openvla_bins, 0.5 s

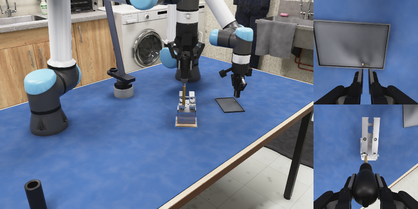R 104 -152 1040, 0 88 48, 100 2 -5, 35. L 382 -59 1349, 1 90 43, -16 -43 89, 10. Camera 592, -1 -90 -44

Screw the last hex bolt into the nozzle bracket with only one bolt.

128 128 128 128 128 128 0 128 126 127 128 104 117 30
